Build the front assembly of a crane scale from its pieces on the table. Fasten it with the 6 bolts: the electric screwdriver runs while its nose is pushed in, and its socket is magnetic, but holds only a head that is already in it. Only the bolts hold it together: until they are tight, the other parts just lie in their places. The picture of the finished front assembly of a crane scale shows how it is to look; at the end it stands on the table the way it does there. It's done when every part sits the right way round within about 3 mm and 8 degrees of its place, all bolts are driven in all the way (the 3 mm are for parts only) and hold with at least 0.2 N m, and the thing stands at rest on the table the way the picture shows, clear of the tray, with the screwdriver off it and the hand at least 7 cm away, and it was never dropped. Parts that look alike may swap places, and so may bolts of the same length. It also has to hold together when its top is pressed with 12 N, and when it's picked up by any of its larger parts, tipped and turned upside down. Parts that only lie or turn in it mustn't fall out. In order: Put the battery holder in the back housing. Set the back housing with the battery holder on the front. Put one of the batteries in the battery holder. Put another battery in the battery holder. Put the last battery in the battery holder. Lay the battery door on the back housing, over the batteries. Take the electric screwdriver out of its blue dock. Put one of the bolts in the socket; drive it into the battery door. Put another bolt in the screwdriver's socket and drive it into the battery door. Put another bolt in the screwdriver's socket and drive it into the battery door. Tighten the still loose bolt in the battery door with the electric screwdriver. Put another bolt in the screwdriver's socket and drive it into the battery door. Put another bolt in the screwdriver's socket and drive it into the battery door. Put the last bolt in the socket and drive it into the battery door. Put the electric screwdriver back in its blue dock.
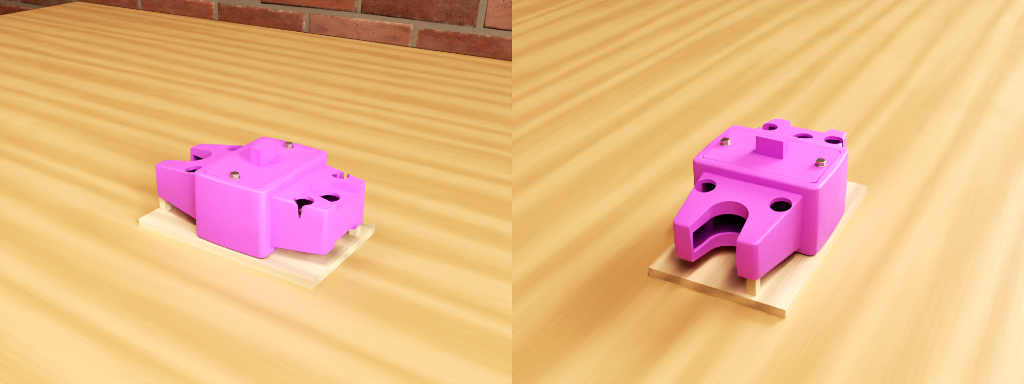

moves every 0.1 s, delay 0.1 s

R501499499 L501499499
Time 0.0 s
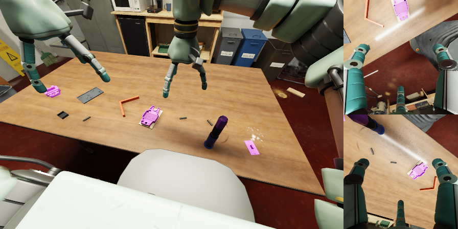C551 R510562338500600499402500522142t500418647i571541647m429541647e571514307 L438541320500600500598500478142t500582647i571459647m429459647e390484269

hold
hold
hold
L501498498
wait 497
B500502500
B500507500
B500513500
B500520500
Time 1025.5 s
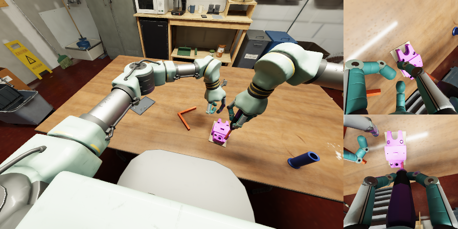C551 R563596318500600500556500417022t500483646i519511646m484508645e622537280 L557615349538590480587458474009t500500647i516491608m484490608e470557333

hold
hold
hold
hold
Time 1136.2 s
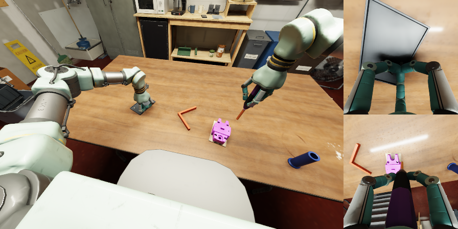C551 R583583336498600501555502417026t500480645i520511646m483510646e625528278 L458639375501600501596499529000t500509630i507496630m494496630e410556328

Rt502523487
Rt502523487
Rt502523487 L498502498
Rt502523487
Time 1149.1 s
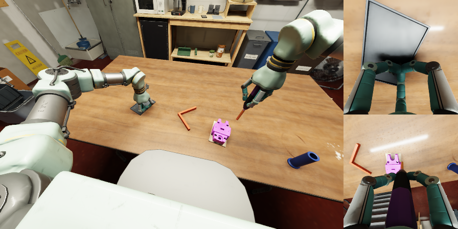C551 R583583336498600501555502417026t500480646i520511646m483510646e625528278 L457640376500600501597499525000t500509631i506497629m493497630e409557328

Rt502523488 L499499497t500496498
Rt502523488
Rt502523488 L499498498i495502498m505502497
Rt502523488
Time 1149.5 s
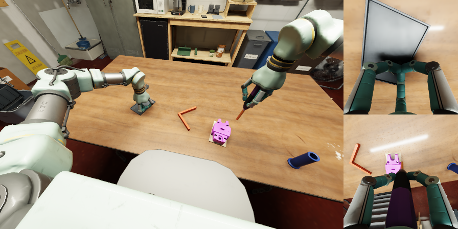C551 R583583336498600501555502417026t500480646i520511646m483510646e625528278 L457640375500600501597500525000t500508631i506497630m494497631e409557328

Rt502523488
Rt502523488 L500498499i495503497
Rt502523488 L500496499
Rt502523488 L501492499t500496498
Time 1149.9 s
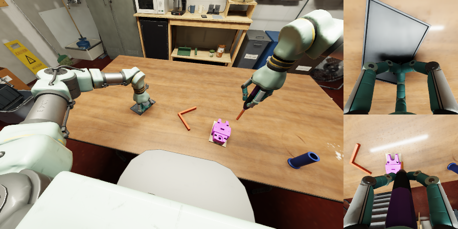C551 R583583336498600501555502417026t500480646i520511646m483510646e625528277 L457639375500600501597500525000t500508631i506497630m494497631e409557328

Rt502523488 L501487498
Rt502523488 L501484498
Rt502523488 L499501499
Rt502523488 L499507500
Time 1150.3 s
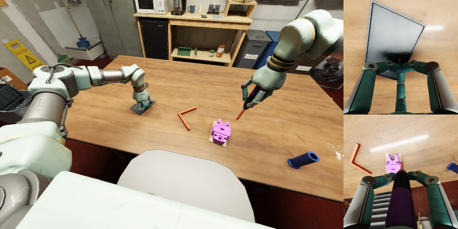C551 R583583336498600501555502417026t500480646i520511646m483510646e625528277 L457635375500600501597500525000t500508631i506497630m494497631e409555327

Rt502523488
Rt502523488
Rt502523488
Rt502523488
Rt502523488
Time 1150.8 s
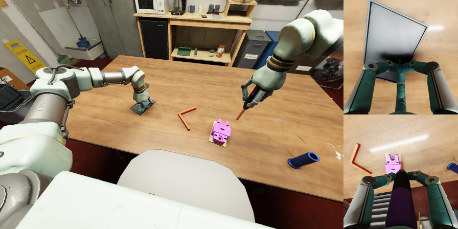C551 R583583336498600501555502417026t500480646i520511646m483510646e625528277 L457638375500600501597500525000t500508631i506497630m494497631e409556328

Rt502523488
Rt502523488 L500498499
Rt502523488 L500496498
Rt502523488 L500493498
Rt502523488 L500489498
Rt502523488 L500487498
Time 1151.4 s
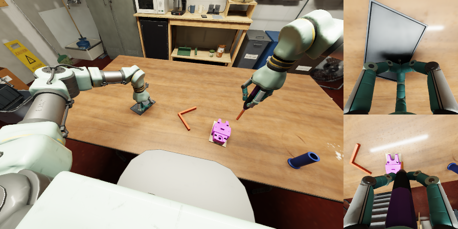C551 R583583336498600501555502417026t500480646i520511646m483510646e625528277 L457637375500600501597500525000t500508631i506497631m494497631e409556327

Rt502523488 L500488499
Rt502523488 L499491499
Rt502523488
Rt502523488
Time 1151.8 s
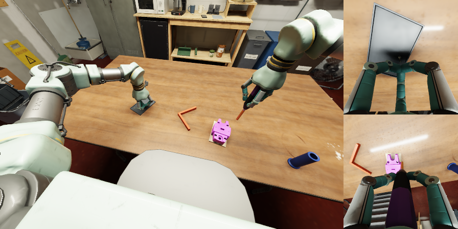C551 R583583336498600501555502417026t500480646i520511646m483510646e625528277 L457633375500600501597500525000t500508631i506497631m494497631e408554327

Rt502523487
Rt502523487
Rt502523487
Rt502523488
Rt502523487
Rt502523487
Rt502523487
Rt502523487
Rt502523487
Rt502523487
Rt502523487
Rt502523487
Rt502523487
Rt502523487
Rt502523487
Rt502523487
Rt502523487
Rt502523487
Rt502523487
Rt502523487
Rt502523487
Rt502523487
Rt502523487i463480471
Rt502523487
Rt502523487m530488480
Rt502523487
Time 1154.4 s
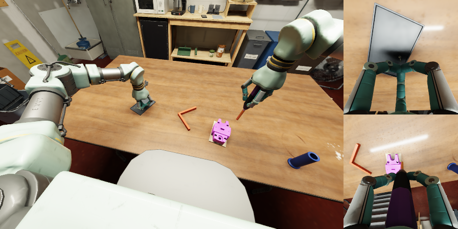C551 R583583336498600501555502417026t500480646i520511646m483510646e625528277 L457633375500600501597500525000t500508631i506497631m494497631e408553327

Rt502523487
Rt502523487
Rt502523487
Rt502523487
Rt502523487 L500498499t500494496i492505494m508504494
R498496498500500501500t502523487 L501497499t500489492i485508488m515508487
R496494498500499502500t502523487 L501494499t500484488i480511481m520511481
R493492497500499504500t502523487 L501489500m520511480
R489490496500499506500t502523487 L501484499t500485488i480512480m520511480
R484489495500498508500t502523487i464480471 L505480495501503498500t500485488m521512480
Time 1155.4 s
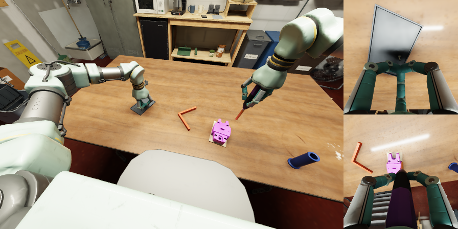C551 R582582336495600501556503417026t500480646i520511646m483510646e625528277 L457632375500600501597500525000t500506631i505497631m494497631e408553327

R478488495500498510500t502523487 L511479489501507495500
R473490496500497512500t502523487 L520478481502513490500
R469491496500497513500t502523487 L528479474503518486500t500484487i479512479m521511479
R466492495500497514500t502523487 L536482468505522483500
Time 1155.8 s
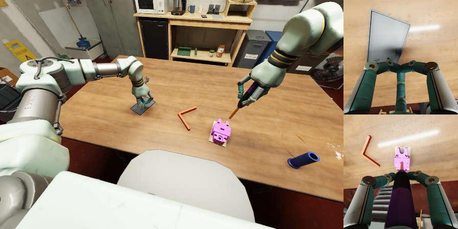C551 R572578334481598500557511419026t500480646i520511646m483510646e625531278 L463624371509600502599491514000t500506631i505497631m494497631e404549325

R466492493500497514500t502523487 L541485465506524481500
R467493492500497514500t502523487 L544487464508525481500m521512479
R469493492500497513500t502523487 L544488464509525480500
R471493493500497513500t502523488 L544490463511525480500
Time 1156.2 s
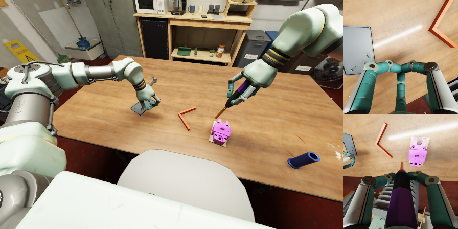C551 R561577333466594499558520421026t500480646i520511646m483510646e625535280 L477619360529596504595472487000t500506631i505497631m494497631e399552322

R473492494501497512500t502523488 L545492464512524480500
R477493496501498510500t502523487 L545492465515523481500
R481495496501499508500t502523487 L546492465516522481500
R485499497500499505500t502523487 L544492464517521481500
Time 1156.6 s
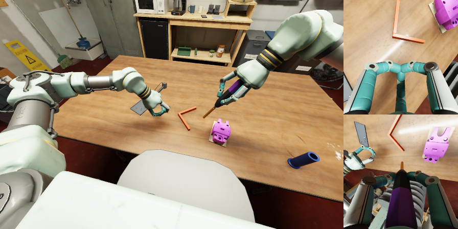C551 R550574331453588499557529423026t500480646i520512646m483511646e625539281 L494616347553585506576455453000t500506631i505497631m494497631e397558320

R489502497500499503500t502523488 L542492465517519482500
R491505497t502523488 L541493468517517483500
R493508496500500501500t502523488 L540494472516514485500e515521505
R495508497t502523487 L536498478513511488500
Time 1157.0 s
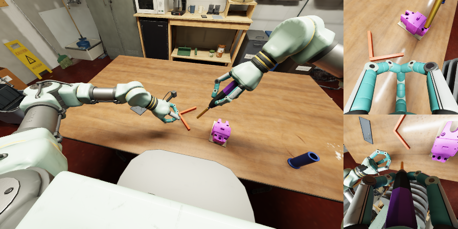C551 R546575330449586498556532424026t500480646i520512646m483511646e624542283 L511613335572569507551454427000t500506631i505497631m494497631e399566321

R496507497t502523487 L530503484509507492500
R497505498t502523487 L521506491504504495500
R497502498t502523488 L513506496
Rt502523488 L506504499
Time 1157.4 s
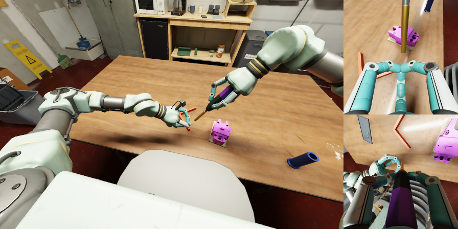C551 R540580332448585499554532422026t500480646i520512646m483511646e620546284 L520614331581559505535459416000t500506631i505497631m494497631e402575327

Rt502523488
R500498498t502523487
Rt502523487
Rt502523487
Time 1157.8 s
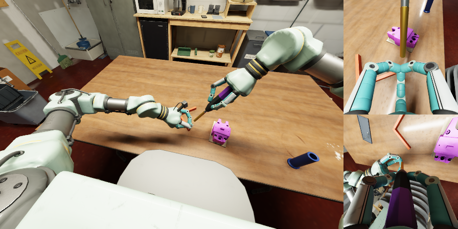C551 R540580331448585499554532422026t500480646i520512646m483511646e620546284 L521616331581558505535459416000t500506631i505497631m494497631e404576327

Rt502523488
Rt502523488
Rt502523488
Rt502523487
Rt502523487
Rt502523487
Rt502523488
Rt502522488
Rt502523488
Rt502523487
Rt502523487
Rt502523488
Rt502523488i464479472
Rt502523488
Rt502523487
Rt502523487
Rt502523487
Rt502523487
Rt502523487
Rt502523487
Rt502523487
Rt502523487
Rt502523487
Rt502523487
Rt502523487
Rt502523487
Rt502523487
Rt502523487
Rt502523487
Rt502523487
Rt502523487
Rt502523487
Rt502523487
Rt502523487
Rt502523487
Rt502523487
Rt502523487
Rt502523487
Rt502523487
Rt502523487
Rt502523487
Rt502523487
Rt502523487
Rt502523487
Rt502523487
Rt502523487
Rt502523487
Rt502523487
Rt502523487
Rt502523487
Rt502523487
Rt502523487
Rt502523487
Rt502523487
Rt502523487
Rt502523487
Rt502523487
Rt502523487
Rt502523487
Rt502523487
Rt502523487
Rt502523487
Rt502523487i463480471
Rt502523487
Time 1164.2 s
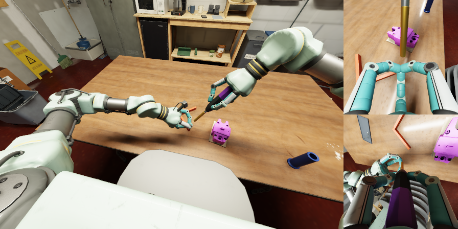C551 R540581331448585499554532422026t500480646i520511646m483511646e620546284 L521616331581558505535459416000t500506631i505497631m494497631e403576327

Rt502522487
Rt502522488
Rt502522488
Rt502522488
Rt502522488
Rt502522488
Rt502522488
Rt502522488
Rt502522488
Rt502522488
Rt502522488
Rt502522488
Rt502522488
Rt502522488
Rt502522488
Rt502522488
Rt502522488
Rt502522488m531488480
Rt502522488
Rt502522488
Rt502522488
Rt502522488
Rt502522488
Rt502522488
Rt502522488
Rt502522488
Rt502522488
Rt502522488
Rt502522488
Rt502522488
Rt502522488
Rt502522488
Rt502522488
Rt502522488
Rt502522488i464479472
Rt502522488
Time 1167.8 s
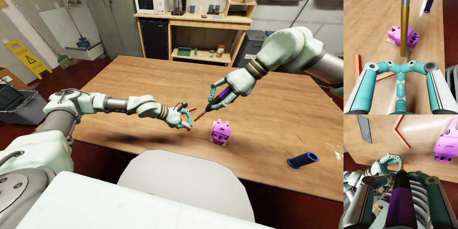C551 R540581331448585499554532422026t500481645i520512646m483511646e620546284 L521616331581558505535459416000t500506631i505497631m494497631e403576327

Rt502522488
Rt502522488
Rt502522488
Rt502522488
Rt502522488
Rt502522488m530487480
Rt502522488
Rt502522488
Rt502522488
Rt502522488i463480472
Rt502522488
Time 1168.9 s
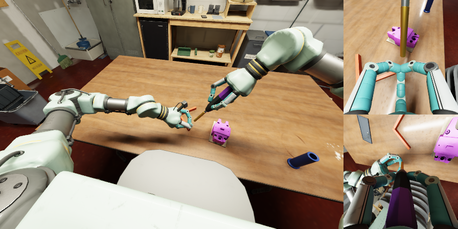C551 R540581331448585499554532422026t500480646i520511646m483511646e620546284 L521616331581558505535459416000t500506631i505497631m494497631e403576327

R501497499t502522488 L499498499
R502494499t502522488 L498498499
R504490499t502522488 L495497499
R506485500t502522488 L493497498
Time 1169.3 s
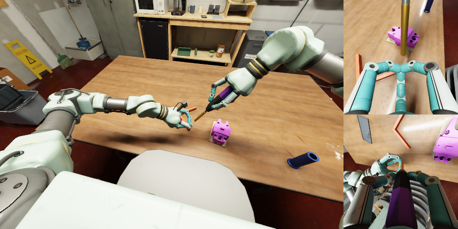C551 R541580331448585499554532422026t500481645i520512646m483511646e620546284 L521615331581558505535459416000t500506631i505497631m494497631e403576327

R507483500t502522488 L489496499499499501500
R507484500t502522488 L485496501497497502500
R505488499t502522488 L482496504495496504500t500486489i482511482m519510482
R503492499t502522488 L480497506493494506500t500485488i480512480m520511480
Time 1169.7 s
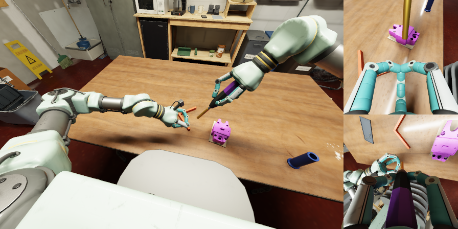C551 R543575332448585499554532422026t500481645i520512646m483511646e621543283 L516615332580560505537458418000t500506631i505497631m494497631e400574326

Rt502522488 L478498510490492507500t500487490i483510484m517510484
Rt502522488 L475500513488490509500t500485488i480512480m520511480
Rt502522488 L473500516486488510500t500486488i481511481m519511481
Rt502522488 L471500517486487510500t500491493i488507489m513507489
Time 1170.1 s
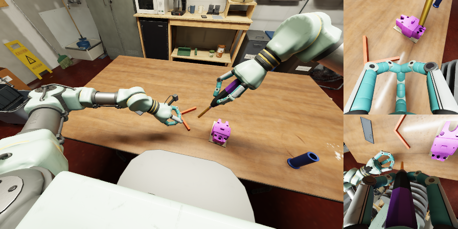C551 R544574332448585499554532422026t500481645i520512646m483511646e621542282 L508615336573568505550452428000t500506631i505497631m494497631e396569325

Rt502522488 L471499517486486510500t500500499i498501498m502501498
Rt502522488 L471499518487485511500t500504501i504498501m497498501
Rt502522488 L471499518487484512500t500505501i505498501m496497501
Rt502522488 L471499518488484512500e499483502
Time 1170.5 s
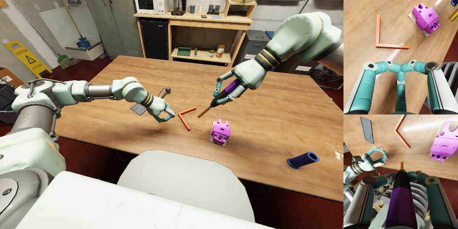C551 R544574332448585499554532422026t500481645i520512646m483511646e621542282 L497615343562578505568449448001t500509632i507496632m493496632e392564323

Rt502522488 L470500518488483512500i503498501m498498500
Rt502522488 L470501518489483512500
Rt502522488 L471500518489483512500t500501500m498499500
Rt502522488 L472500517490482512500
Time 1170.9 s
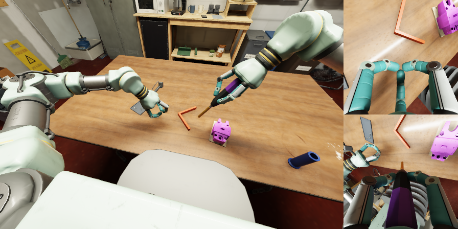C551 R547572330448585498556532423026t500481645i520512646m483511646e625541282 L488615348548587505585454474008t500512633i511494633m490494632e395557319

Rt502522488 L473499517491482512500t500502500i501499500
Rt502522488 L472499517492481512500t500501500
Rt502522488 L471500518492481512500t500501500i501499500m499499500
Rt502522488 L470501519493481512500t500501500
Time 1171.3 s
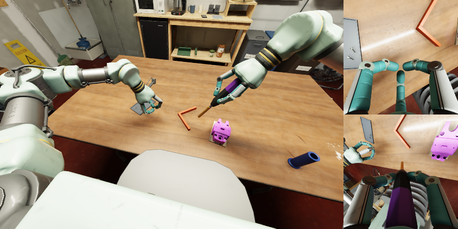C551 R547572330448585498556532423026t500481645i520512646m483511646e625541282 L477615355534594504594466500010t500513633i511493633m489493632e395553319

Rt502522488 L471503519494481512500i501500500m499499500
Rt502522488 L472505518495481513500t500501500i501500500
Rt502522488 L473506517496481513500t500501500i502500500m499500500
Rt502522488 L474507516497481512500t500501500
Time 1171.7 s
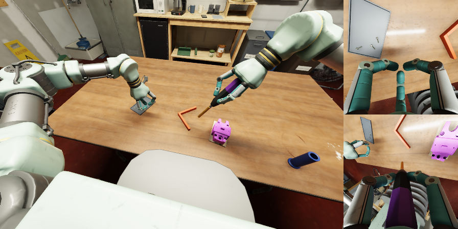C551 R547572330448585498556532423026t500481645i520512646m483511646e625541282 L466617362518598502595482526012t500514633i512493633m488493632e397550321

Rt502522488 L475507514498483511500m499500500
Rt502522488 L479507512498485509500
Rt502522488 L484506510499488508500t500501500i500499500m499499500
Rt502522488 L489504507499491506500
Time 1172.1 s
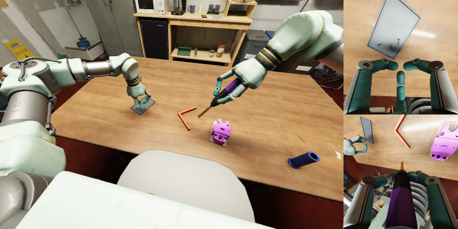C551 R547572330448585498556532423026t500481645i520512646m483511646e625541282 L457620367505600501588495546014t500515633i514493633m487493632e400549323

Rt502522488 L494502505500495504500
Rt502522488 L497500501
Rt502522488
Rt502522488
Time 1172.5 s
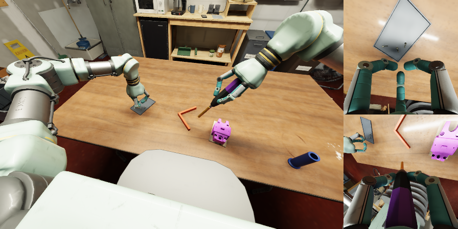C551 R547573330448585498556532423026t500481645i520512646m483511646e625541282 L454622369500600500585500552016t500516633i513492633m486492633e402549324

Rt502522488 L500498499500500500500
Rt502522488
Rt502522488
Rt502522488
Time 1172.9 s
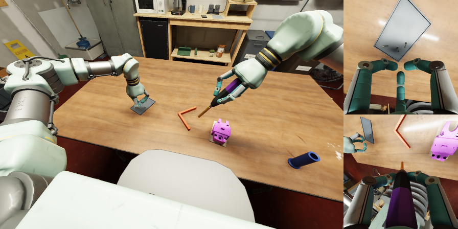C551 R547572330448585498556532423026t500481645i520512646m483511646e625541282 L454622369500600500585500552016t500516633i513492633m486492633e402548324

Rt502522488
Rt502522488
Rt502522488
Rt502522488
Rt502522488
Rt502522488
Rt502522488
Rt502522488
Rt502522488
Rt502522488
Rt502522488
Rt502522488
Rt502522488
Rt502522488
Rt502522488
Rt502522488
Rt502522488
Rt502522488
Rt502522488
Rt502522488
Rt502522488
Rt502522488
Rt502522488
Rt502522488
Rt502522488
Rt502522488
Rt502522488
Rt502522488
Rt502522488
Rt502522488
Rt502522488
Rt502522488
Rt502522488
Rt502522488
Rt502522488
Rt502522488
Rt502522488
Rt502522488
Rt502522488
Rt502522488
Rt502522488
Rt502522488
Rt502522488
Rt502522488
Rt502522488
Rt502522488
Rt502522488
Rt502522488i463480471
Rt502522488
Rt502522488
Rt502522488
Rt502522488
Rt502522488
Rt502522488
Rt502522488
Rt502522488
Rt502522488
Rt502522488
Rt502522488
Rt502522488
Rt502522488
Rt502522488
Rt502522488
Rt502522488
Rt502522488
Rt502522488
Rt502522488
Rt502522488
Rt502522488
Rt502522488
Rt502522488
Rt502522488
Rt502522488
Rt502522488
Rt502522488 L500495499
Rt502522488 L500491498
Rt502522488 L500490499500498500500
Rt502522488 L499493499500496500500
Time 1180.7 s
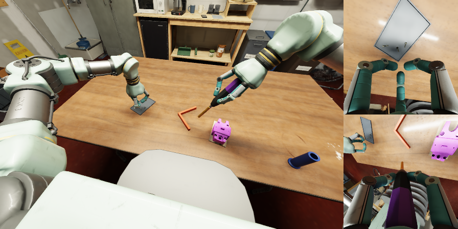C551 R547572330448585498556532423026t500481645i520512646m483511646e625541282 L454621369500600500585500552016t500516633i513492633m486492633e402548324

Rt502522488 L496504501500492500500
Rt502522488i464479471 L494517503500489500500
Rt502522488 L494528503500489500500
Rt502522488 L496531503500491500500
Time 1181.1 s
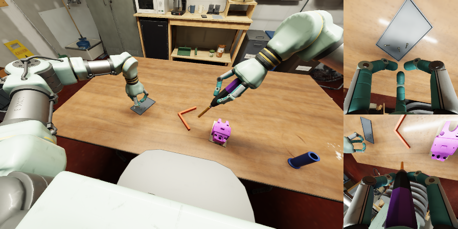C551 R547572330448585498556532423026t500481645i520512646m483511646e625541282 L453622370500600500580500559016t500516633i513492633m486492633e401549324

Rt502522488 L498525502
Rt502522488 L499517501501497500500
Rt502522488 L500508500501499500500
Rt502522488
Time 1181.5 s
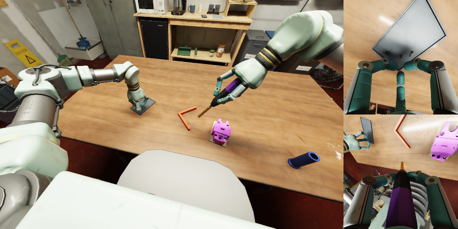C551 R547573330448585498556532423026t500481646i520511646m483511646e625541282 L452632371500600500575500566016t500516633i513492633m486492633e402555324

Rt502522488
Rt502522488
Rt502522488
Rt502522488
Rt502522488
Rt502522488
Rt502522488
Rt502522488
Rt502522488
Rt502522488m531487479
Rt502522488
Rt502522488
Rt502522488
Rt502522488
Rt502522488
Rt502522488
Rt502522488
Rt502522488 L500500499500499500500
Rt502522488 L500503499500498500500
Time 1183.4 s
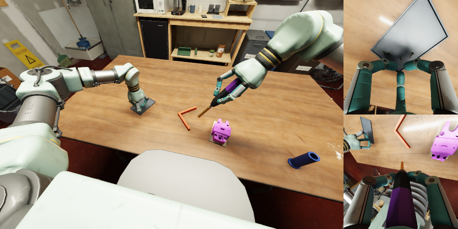C551 R547572330448585498556532423026t500481646i520511646m483511646e625541282 L452633371500600500575500566016t500516633i513492633m486492633e402555324

Rt502522488 L500505499500497500500
Rt502522488i463480471 L500505499500497500500
Rt502522488 L500504500500497500500
Rt502522488 L500504500500497500500
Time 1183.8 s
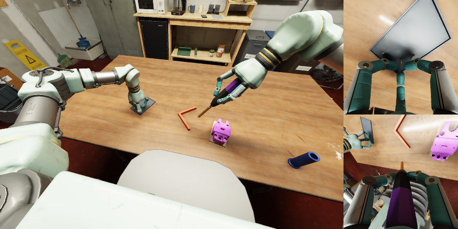C551 R547572330448585498556532423026t500481646i520511646m483511646e625541282 L452635371500600500573500568016t500516633i513492633m486492633e403557324

Rt502522488 L501504500500497500500
Rt502522488 L501505499
Rt502522488 L501506499
Rt502522488 L500506498
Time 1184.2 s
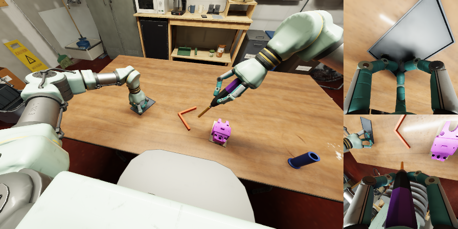C551 R547572330448585498556532423026t500481645i520512646m483511646e625541282 L452637372500600500570500571016t500516633i513492633m486492633e403558324

Rt502522488 L500505498
Rt502522488 L500504498
Rt502522488 L500504498
Rt502522488 L500498499
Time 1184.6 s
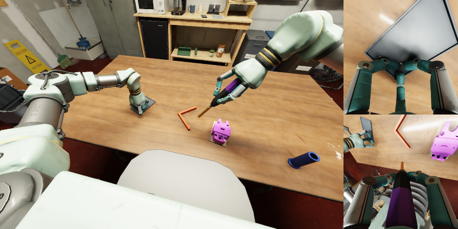C551 R547572330448585498556532423026t500481645i520512646m483511646e625541282 L452639371500600500570500571015t500516633i513492633m487492632e404559324

Rt502522488
Rt502522488 L500498499
Rt502522488
Rt502522488
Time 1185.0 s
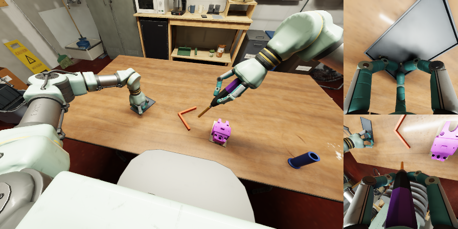C551 R547573330448585498556532423026t500481645i520512646m483511646e625541282 L452639372500600500570500571015t500516633i513492633m487492632e404559324

Rt502522488
Rt502522488
Rt502522488 Lm499500501
Rt502522488
Rt502522488
Rt502522488 L500500499
Rt502522488 L500501499
Rt502522488 L500502499m499501501
Rt502522488 Lt500499499i499501499m500501500
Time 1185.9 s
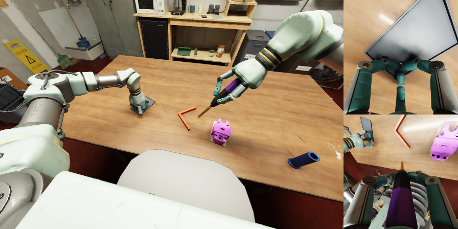C551 R547572330448585498556532423026t500481645i520512646m483511646e625541282 L452639372500600500570500571015t500516633i513492633m487492632e404559324

Rt502522488 L500502498t500497498i496503497m503502498
Rt502522488 Lt500496498i495503497m505503497
Rt502522488 Lt500495498i494504496m506504497
Rt502522488
